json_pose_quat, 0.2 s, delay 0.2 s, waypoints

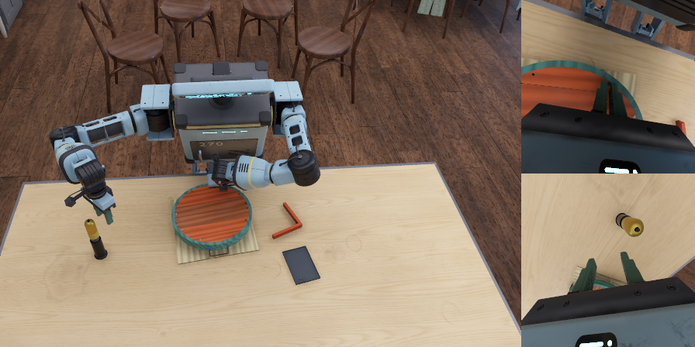R 456 -414 247, -1 0 -100, -71 -71 1, 44. L 201 -13 95, -49 0 -87, -5 100 3, 6. Base. Camera 1505 -17 1495, -70 8 -71, 9 100 3
{"right": {"position": [0.456, -0.414, 0.247], "rotation": [0.001, 0.924, -0.383, -0.003], "gripper": 0.044}, "left": {"position": [0.201, -0.013, 0.095], "rotation": [0.252, 0.030, -0.967, -0.009], "gripper": 0.006}, "base": [0.000, 0.000, 0.000]}

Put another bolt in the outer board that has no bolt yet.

{"right": {"position": [0.456, -0.415, 0.247], "rotation": [0.000, 0.923, -0.385, -0.004]}, "left": {"position": [0.202, -0.014, 0.093], "rotation": [0.253, 0.029, -0.967, -0.005], "gripper": 0.000}}
